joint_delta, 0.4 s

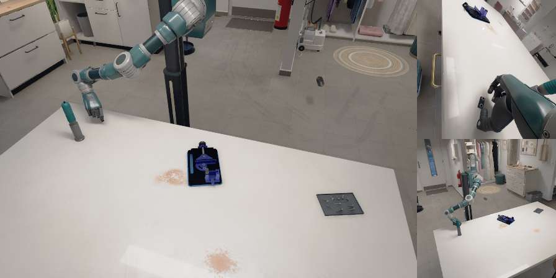R joints -47 37 -125 48 -41 -103 -146, -366 -403 23, 1 2 -100, 77 -64 -1, 23, tips 16 20 106, 17 73 108, 6 43 75, -10 39 65, -21 39 59. Torso joints 774. Base. Camera 547 -1306 886, -24 71 -66, 95 32 0

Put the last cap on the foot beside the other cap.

R499496499488499503498501t500499500i500499500m500500500r500501501l500500501 B500500500
